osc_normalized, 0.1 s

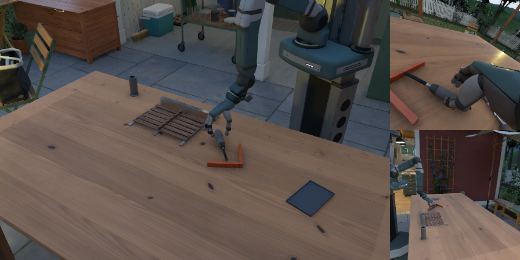R 524 22 52, 15 31 -94, 90 -43 0, 41, tips 15 19 124, 21 75 126, 4 75 126. Base. Camera 1239 1015 880, -43 -71 -55, -85 52 -1

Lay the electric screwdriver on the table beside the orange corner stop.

[0.000, 0.000, 0.000, 0.000, 0.000, 0.000, 0.13, 0.000, 0.000, 0.000, 0.000, 0.000, 0.000, 0.000, 0.000, 0.000, 0.000, 0.000, 0.000]
